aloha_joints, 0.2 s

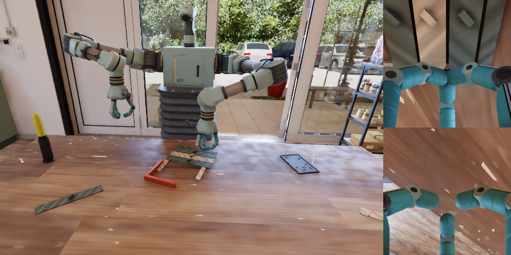R joints 120 61 -122 131 -110 91 -68, 367 -290 174, 0 0 -100, 28 -96 0, 21, tips 0 -19 133, 16 9 132, -16 10 133. L joints 94 27 -115 116 -120 80 -98, 413 99 50, 1 -1 -100, -97 -24 0, 0, tips 0 8 133, 6 -4 133, -7 -4 133. Torso joints 322. Base. Camera 1271 66 511, -92 -3 -38, -5 100 2
[1.639, 0.469, -2.007, 2.027, -2.103, 1.389, -1.718, 0.00, 0.000, 0.008, 0.133, 0.006, -0.004, 0.133, -0.007, -0.004, 0.133, 2.093, 1.062, -2.131, 2.288, -1.927, 1.596, -1.184, 0.15, 0.000, -0.019, 0.133, 0.016, 0.009, 0.132, -0.016, 0.010, 0.133, 0.322, 0.000, 0.000, 0.000]

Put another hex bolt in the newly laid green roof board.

[1.613, 0.463, -2.019, 2.011, -2.124, 1.372, -1.716, 0.00, 0.000, 0.005, 0.131, 0.004, -0.001, 0.131, -0.004, -0.002, 0.131, 2.092, 1.062, -2.131, 2.288, -1.927, 1.596, -1.184, 0.15, 0.000, -0.019, 0.133, 0.016, 0.009, 0.132, -0.017, 0.009, 0.133, 0.322, 0.000, 0.000, 0.000]
